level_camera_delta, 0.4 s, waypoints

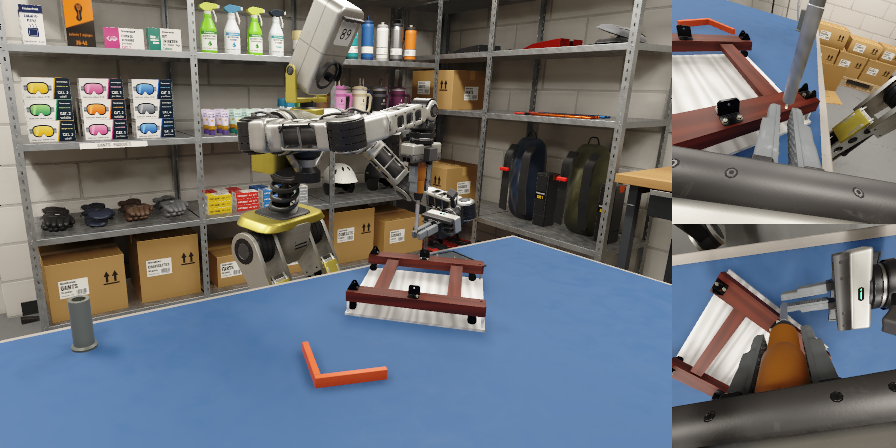R 233 267 1373, 0 100 1, 79 0 61, 35. L 241 405 1381, -77 22 -60, -61 0 79, 10. Base. Camera 507, 0 26 96, 100 -1 0

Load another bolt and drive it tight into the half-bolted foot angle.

R500486500500500500466 L500500500500500500501
